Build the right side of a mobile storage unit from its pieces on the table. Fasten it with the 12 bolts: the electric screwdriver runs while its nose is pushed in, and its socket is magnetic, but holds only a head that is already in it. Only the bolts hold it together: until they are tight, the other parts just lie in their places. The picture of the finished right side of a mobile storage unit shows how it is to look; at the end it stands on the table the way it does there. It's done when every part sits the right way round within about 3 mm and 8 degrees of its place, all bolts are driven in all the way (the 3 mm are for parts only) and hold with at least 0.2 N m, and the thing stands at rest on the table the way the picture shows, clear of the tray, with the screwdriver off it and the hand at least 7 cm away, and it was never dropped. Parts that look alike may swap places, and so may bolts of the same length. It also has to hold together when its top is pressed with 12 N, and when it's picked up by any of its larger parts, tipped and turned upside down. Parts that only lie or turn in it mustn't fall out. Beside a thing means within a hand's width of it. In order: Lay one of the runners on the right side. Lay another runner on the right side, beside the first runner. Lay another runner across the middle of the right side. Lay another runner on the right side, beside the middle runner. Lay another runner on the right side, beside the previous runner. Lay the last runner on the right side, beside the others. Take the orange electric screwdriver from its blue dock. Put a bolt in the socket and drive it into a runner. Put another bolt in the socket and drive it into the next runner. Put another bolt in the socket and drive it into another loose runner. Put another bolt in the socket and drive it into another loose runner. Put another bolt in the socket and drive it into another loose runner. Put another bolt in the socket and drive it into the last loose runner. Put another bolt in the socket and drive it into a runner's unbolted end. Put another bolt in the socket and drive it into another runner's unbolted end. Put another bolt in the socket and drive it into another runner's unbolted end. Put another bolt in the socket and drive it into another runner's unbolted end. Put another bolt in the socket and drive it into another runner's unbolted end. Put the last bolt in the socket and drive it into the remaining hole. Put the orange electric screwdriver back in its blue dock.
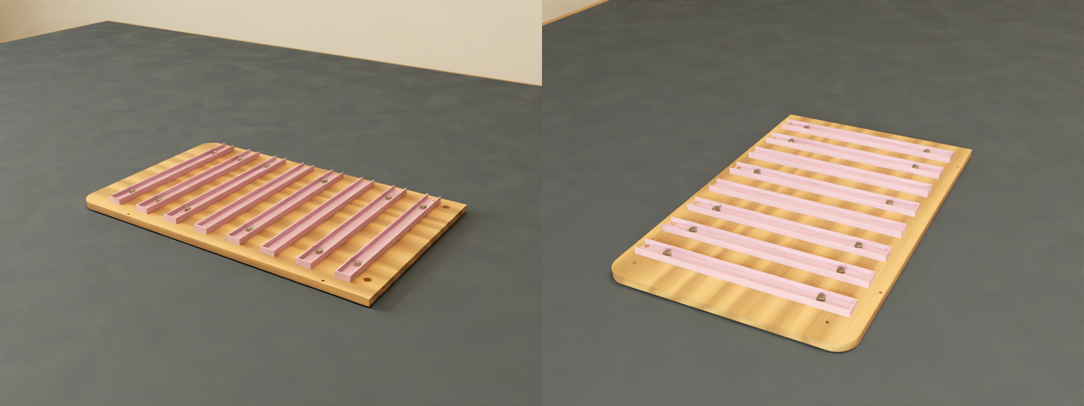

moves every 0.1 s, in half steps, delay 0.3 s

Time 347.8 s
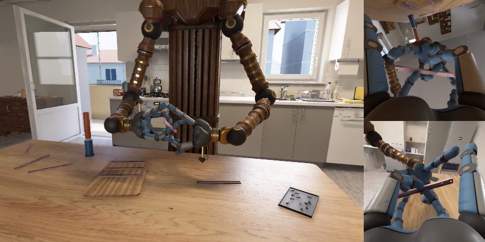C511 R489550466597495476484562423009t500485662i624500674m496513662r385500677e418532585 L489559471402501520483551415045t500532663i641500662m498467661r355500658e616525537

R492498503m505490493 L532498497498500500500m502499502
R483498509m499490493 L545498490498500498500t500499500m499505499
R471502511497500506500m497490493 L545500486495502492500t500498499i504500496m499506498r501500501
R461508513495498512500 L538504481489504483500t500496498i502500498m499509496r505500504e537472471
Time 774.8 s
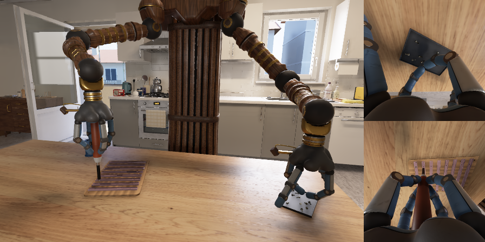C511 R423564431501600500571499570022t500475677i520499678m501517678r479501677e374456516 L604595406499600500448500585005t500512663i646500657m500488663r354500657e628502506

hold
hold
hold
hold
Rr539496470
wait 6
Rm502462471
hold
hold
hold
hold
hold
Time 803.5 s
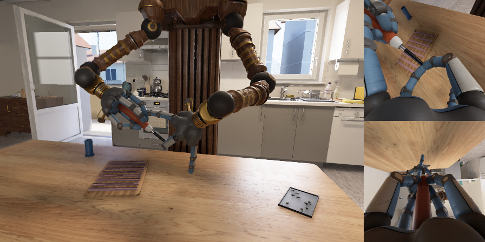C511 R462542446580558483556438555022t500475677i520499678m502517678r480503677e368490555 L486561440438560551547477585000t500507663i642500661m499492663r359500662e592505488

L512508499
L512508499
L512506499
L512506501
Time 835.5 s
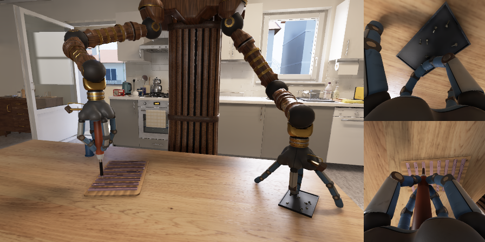C511 R422565440502600500573499569022t500475677i520499678m502517678r480503677e369455521 L604601420504600496437500422000t500507662i626500672m500492662r361501664e625514524

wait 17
R500500502
R500504504
R500508504
R498510504
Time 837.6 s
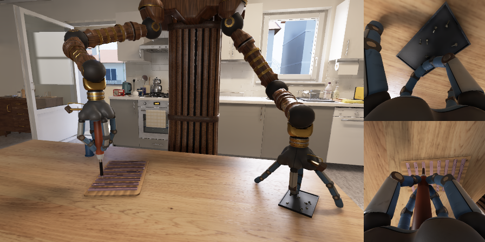C511 R422565440502600500573499569022t500475677i520499678m502517678r480503677e369455521 L604601420504600496437500422000t500507662i626500672m500492662r361501664e625514524

R500508504
R500502502
R500500502
hold
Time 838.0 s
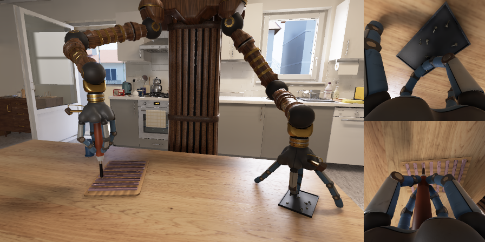C511 R422567440502600500573499569022t500475677i520499678m502517678r480503677e369457522 L604601420504600496437500422000t500507662i626500672m500492662r361501664e625514524

R502498502
hold
Rt499529482
Rm501462472
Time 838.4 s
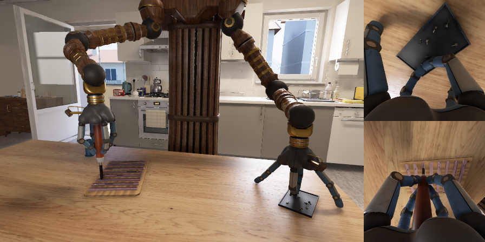C511 R422568440502600500573499569022t500475677i520499678m502517678r480503677e369457522 L604601420504600497437500422000t500507662i626500672m500492662r361501664e625514524

R500496500
R498496500
R498496502
R498498504
R499498506
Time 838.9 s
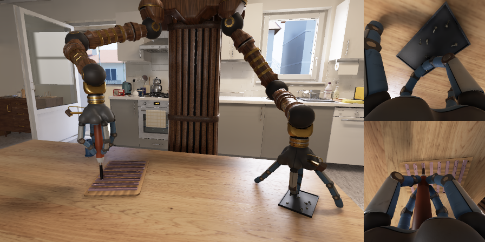C511 R422568440502600500573499569022t500475677i520499678m502517678r480503677e369457522 L604601420504600496437500422000t500507662i626500672m500492662r361501664e625514524

R501498506
R504496504
R504496500
R504498498
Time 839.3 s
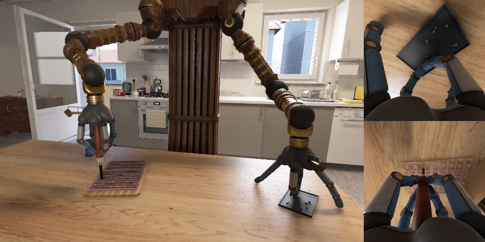C511 R422568440502600500573499569022t500475677i520499678m501517678r480503677e369457522 L604601420504600497437500422000t500507662i626500672m500492662r361501664e625514524

R502498498
R500498498
R496496498
R496496502
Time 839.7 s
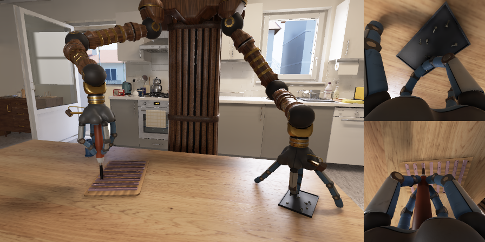C511 R422568440501600500573499569022t500475677i520499678m502517678r480503677e370457521 L604601420504600496437500422000t500507662i626500672m500492662r362501664e625514524

R500498504
R501498506
R502500504
hold
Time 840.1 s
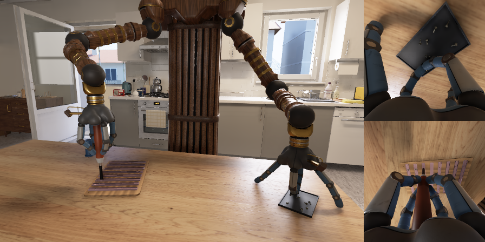C511 R422568440502600500573499569022t500475677i520499678m502517678r480503677e370457522 L604601420504600497437500422000t500507662i626500672m500492662r362501664e625514524

hold
hold
hold
hold
hold
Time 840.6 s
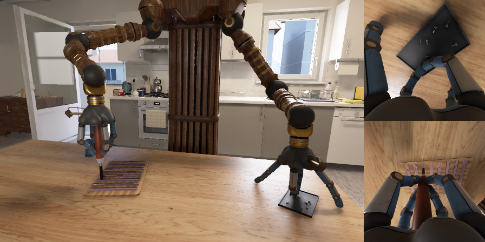C511 R422569440502600500573499569022t500475677i520499678m502517678r480503677e370458522 L604601420504600496437500422000t500507662i626500672m500492662r362501664e625514524

hold
hold
hold
Rr538493471
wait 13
Rm502462471
hold
hold
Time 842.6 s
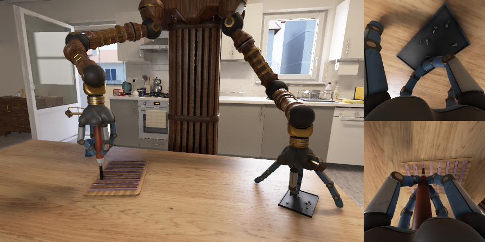C511 R422569440502600500573499569022t500475677i520499678m502517678r480503677e370458522 L604601420504600497437500422000t500507662i626500672m500492662r362501664e625514524

R500498502
R500502502
R500506502i459500469 L504498502
R502510502 L504490502
R500512502 L502482500r503499502
R500512502r538494472e507504493 L498470502496502498500
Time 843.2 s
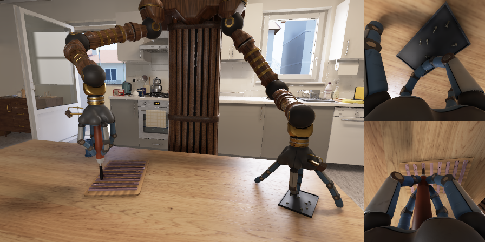C511 R422569440502600500573499569022t500475677i520499678m502517678r480503677e370458522 L605600421504600496437500422000t500507662i626500672m500492662r364501665e625514524

L492456503498506500500
R500512504 L479462506500516504500
R500514504 L465476507501528508500e513490493
R500516504m501462472r537493472 L457486508501532510500
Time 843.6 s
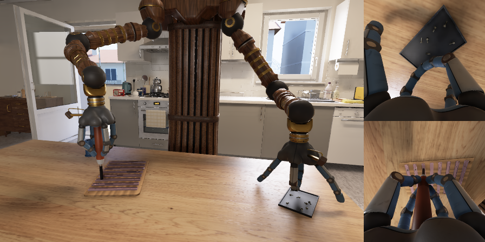C511 R422570440501600500573499569022t500475677i520498678m502517678r480503677e370458521 L604594421505600495436499423000t500507662i626500672m500492662r371500671e626514526

R500518504 L455488508501534510500
R497520506t500528483i458502469m498461470r537497473 L455488508501534510500
R497522506 L455488506501534510500e507488485
R499524506 L453488506501534510500
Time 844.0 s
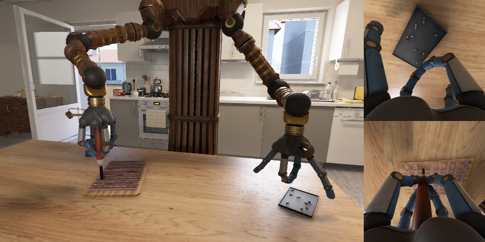C511 R422570440501600500573499569022t500475677i520498678m502517678r480503677e370458521 L595591422497600495420494441000t500507662i626500672m500492662r371500671e628513526

R500526504 L455486506501534512500
R500528504 L457486508499534512500
R497532506 L457488506499532512500e505492488
L455488506497532512500
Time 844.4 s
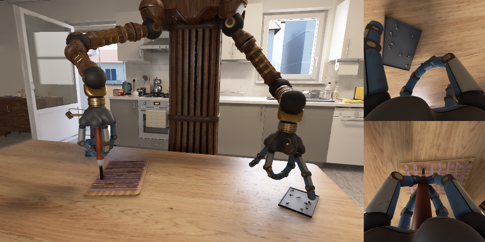C511 R422570440501600500573500569022t500476677i520499678m501517678r480503677e370458521 L585588424488599497408488464000t500507662i626500672m500492662r371500671e629511523

R499534506 L455486508497534512500
R499536506 L453484508497534512500
R499538508 L455484504495532512500
R499540508 L455486504495532514500e503492488
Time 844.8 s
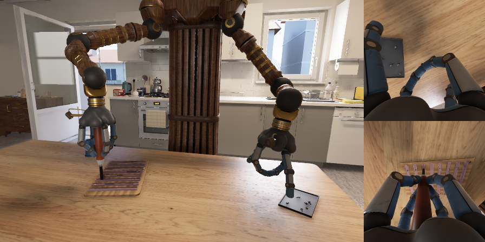C511 R422571440501600500573499569022t500476677i520499678m501517678r480503677e370459521 L575585425479598499403479489000t500507662i626500672m500492662r371500671e630510522

R499542506 L455486506495532514500
R499544506 L455486506493532513500
R499548506 L453488506493532513500
L453490506493532513500
